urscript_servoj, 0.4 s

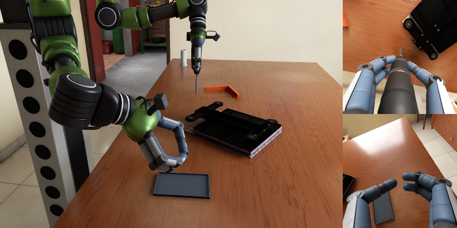R joints 55 -9 95 66 -95 30, 442 -419 191, 75 -3 -66, -17 -97 -15, 10, tips 0 -14 130, 12 13 131, -12 13 131. L joints 11 -11 113 40 -101 98, 394 210 200, -2 1 -100, 17 -99 -2, 19, tips 0 20 145, 12 -17 146, -12 -14 145. Torso joints 783. Base. Camera 512 -890 511, -18 89 -42, 98 19 -2
servoj([0.9646, -0.1584, 1.6640, 1.1448, -1.6514, 0.5278]) # right
rq_move(235) # right
set_thumb([0.000, -0.014, 0.130]) # right
set_index([0.012, 0.013, 0.131]) # right
set_middle([-0.012, 0.013, 0.131]) # right
servoj([0.1868, -0.1877, 1.9715, 0.6992, -1.7555, 1.7044]) # left
rq_move(217) # left
set_thumb([0.000, 0.020, 0.145]) # left
set_index([0.012, -0.017, 0.146]) # left
set_middle([-0.012, -0.014, 0.145]) # left
set_torso([0.783])
set_base([0.000, 0.000, 0.0000])

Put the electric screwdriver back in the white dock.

servoj([0.9664, -0.1555, 1.6591, 1.1450, -1.6524, 0.5265]) # right
rq_move(236) # right
servoj([0.1830, -0.1878, 1.9744, 0.6987, -1.7553, 1.7086]) # left
rq_move(247) # left
set_thumb([0.000, -0.011, 0.129]) # left
set_index([0.012, 0.010, 0.133]) # left
set_middle([-0.012, 0.007, 0.135]) # left
set_base([0.002, 0.108, -0.0015])
